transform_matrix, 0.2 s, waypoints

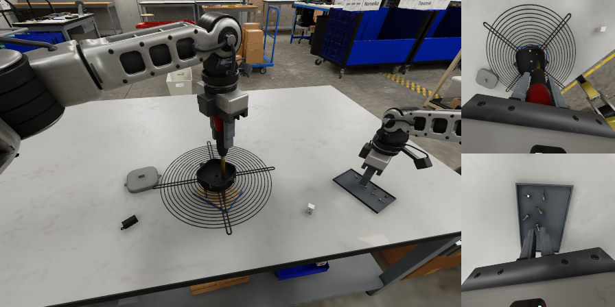R 543 -412 791, 0 -1 -100, -72 69 0, 11. L 504 19 975, 1 0 -100, -77 -64 0, 35. Base. Head 0 40. Camera 125 0 1246, 77 0 -64, 0 -100 0
right matrix: -0.695 -0.719 -0.005 0.543 -0.719 0.695 -0.007 -0.412 0.008 -0.002 -1.000 0.791; gripper: 0.011
left matrix: 0.639 -0.769 0.009 0.504 -0.769 -0.639 -0.003 0.019 0.008 -0.005 -1.000 0.975; gripper: 0.035
base: 0.000 0.000 0.000
head: 0.000 0.697

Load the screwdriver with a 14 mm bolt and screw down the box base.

right matrix: -0.695 -0.719 -0.005 0.543 -0.719 0.695 -0.007 -0.411 0.009 -0.001 -1.000 0.791
left matrix: 0.639 -0.769 0.005 0.504 -0.769 -0.639 -0.002 0.019 0.005 -0.002 -1.000 0.970; gripper: 0.025
head: -0.002 0.697
